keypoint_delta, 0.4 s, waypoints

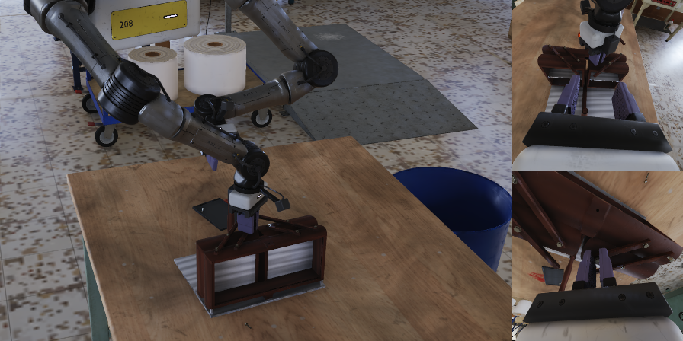R 3 991 1613, 0 100 0, -47 0 -88, 10. L -53 900 1769, 32 36 -88, -94 0 -34, 54. Base. Camera 1174, 1 46 89, 100 -2 0

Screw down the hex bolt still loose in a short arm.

R500500500482500493518500507 L500500500 B500500500
